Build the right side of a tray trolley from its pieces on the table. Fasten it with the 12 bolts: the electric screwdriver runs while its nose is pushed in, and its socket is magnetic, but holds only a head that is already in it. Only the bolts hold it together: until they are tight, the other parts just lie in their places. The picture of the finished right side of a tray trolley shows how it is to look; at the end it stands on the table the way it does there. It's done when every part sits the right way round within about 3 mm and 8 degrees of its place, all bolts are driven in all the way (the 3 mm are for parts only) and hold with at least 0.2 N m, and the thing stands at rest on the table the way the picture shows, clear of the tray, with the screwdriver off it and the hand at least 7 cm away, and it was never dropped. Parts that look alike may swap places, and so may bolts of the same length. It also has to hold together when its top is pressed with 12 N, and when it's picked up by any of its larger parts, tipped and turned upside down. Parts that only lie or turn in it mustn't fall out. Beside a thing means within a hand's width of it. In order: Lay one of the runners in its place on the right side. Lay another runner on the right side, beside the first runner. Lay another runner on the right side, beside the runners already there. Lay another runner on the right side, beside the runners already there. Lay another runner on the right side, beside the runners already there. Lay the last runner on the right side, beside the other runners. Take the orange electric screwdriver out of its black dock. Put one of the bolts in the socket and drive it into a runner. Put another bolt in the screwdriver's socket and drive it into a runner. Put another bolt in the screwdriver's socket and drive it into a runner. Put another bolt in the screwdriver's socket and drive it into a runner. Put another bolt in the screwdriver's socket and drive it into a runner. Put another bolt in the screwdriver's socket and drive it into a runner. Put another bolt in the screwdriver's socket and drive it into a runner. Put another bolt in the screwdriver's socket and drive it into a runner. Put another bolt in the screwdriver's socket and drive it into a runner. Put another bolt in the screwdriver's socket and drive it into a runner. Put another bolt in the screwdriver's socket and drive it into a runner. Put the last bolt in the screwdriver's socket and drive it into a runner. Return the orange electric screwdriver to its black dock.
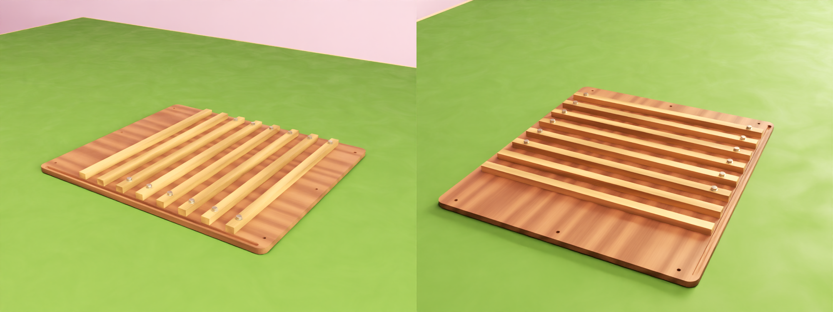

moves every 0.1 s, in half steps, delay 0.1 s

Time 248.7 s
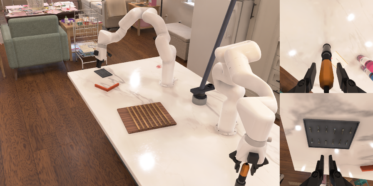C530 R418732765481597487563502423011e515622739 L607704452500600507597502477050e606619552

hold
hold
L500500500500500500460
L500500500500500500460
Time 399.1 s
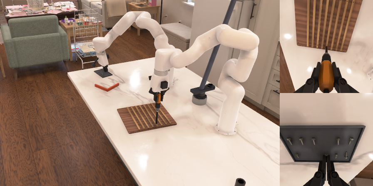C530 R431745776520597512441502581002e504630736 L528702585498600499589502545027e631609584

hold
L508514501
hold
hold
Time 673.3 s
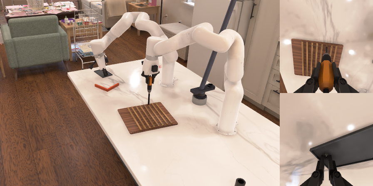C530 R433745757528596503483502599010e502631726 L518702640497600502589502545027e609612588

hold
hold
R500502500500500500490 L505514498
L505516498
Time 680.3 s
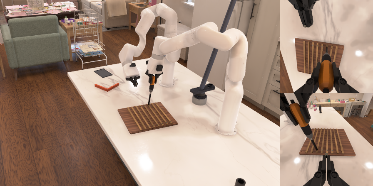C530 R495718659535543417408500461002e541610724 L523703644484599494588517545027e614611588

R510498446498490499500 L530510515489500521500
R511502464498494499500 L527512514489500519500
R511502474 L525510513490500518500
R508500486 L519508511493500512500
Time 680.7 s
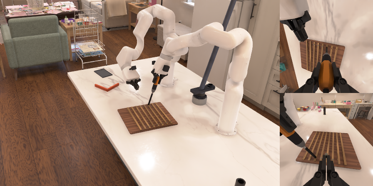C530 R497718649542541419411501454002e537611720 L529705647469594486584534542027e621610588

R505498493 L508502501498500506500
L502498501
L500492500
L499484502
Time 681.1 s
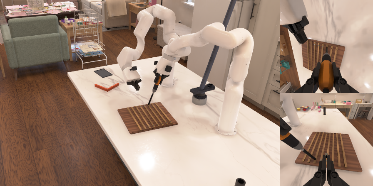C530 R498718647542541419411500454002e537611720 L531705648465592485582538542027e622609588

L499470502
L496460500500500500500
L489450491502500496500
L476438479504500491500
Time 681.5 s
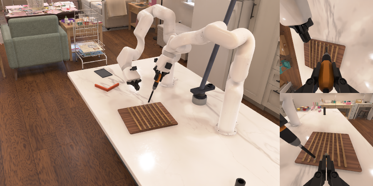C530 R498718647542541419411500454002e537611720 L531699648465592484583538541027e624609587

L466428472508500486500
L459424469510500482500
L451418461511498481500
L450418459510498478500
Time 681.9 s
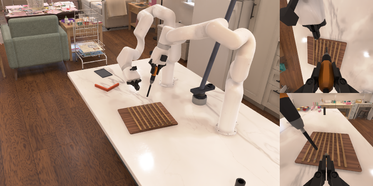C530 R498718647542542419411500454002e537611720 L522682640477597491587524544027e623609586

L447416457510500478500
L443418460511500479500
L448432475511500481500
L448446495507500483500
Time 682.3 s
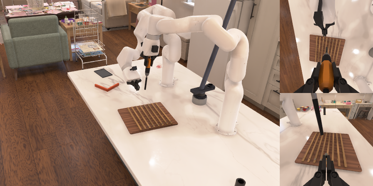C530 R498718647542542419411500454002e537611720 L511665633493600499589507545027e611612587

L451468518505500489500
L453490538503500493500
L461508551
L470514548
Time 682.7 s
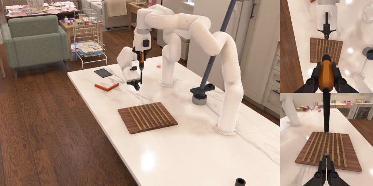C530 R498718647542542419411500454002e537611720 L501662640499600501589500545027e595619592

L481514533
L491510520
hold
hold
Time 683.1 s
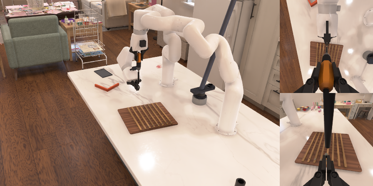C530 R498718647542541419411500454002e537611720 L499664644498600501589501545027e591622594

hold
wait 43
L502500501
L502506501
L502514501
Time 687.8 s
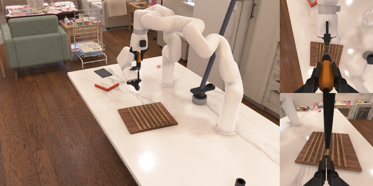C530 R498718647542541419411500454002e537611720 L499664644498600501589501545027e592621594

L502520501
L502518501
L502516501
L499512502
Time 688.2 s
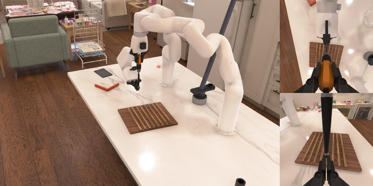C530 R498718647542541419411500454002e537611720 L499668645498600501589501545027e593621594

L499506502
L500504500
hold
L500502500500488500500
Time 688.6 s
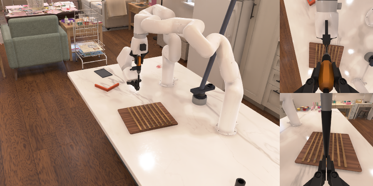C530 R498718647542541419411500454002e537611720 L499670645498600501589501545027e593620593

L500500500500462500500
L500502500500436500500
L500502500500416500500
L500502500500416500500
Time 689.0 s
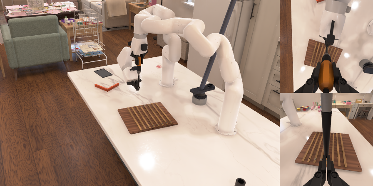C530 R498718648542542419411500454002e537611720 L499671645498600501574501567027e593620594

L500502500500436500500
L500502500500476500500
L500502500500530500500
L501502503500574500500
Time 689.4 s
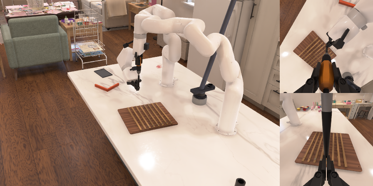C530 R498718647542542419411500454002e537611720 L499671645498600499541501591027e594620595

L502502501500602500500
L502504501501614498500
L503504499501616498500
L503504499500610500500e499500497
